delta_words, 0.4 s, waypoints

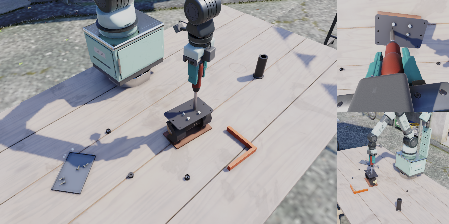R 86 565 719, 0 100 0, -61 0 -79, 34. Camera 814, 0 71 71, 100 1 0

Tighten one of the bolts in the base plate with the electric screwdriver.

R down 3 near 1 tipaway 0 close 34
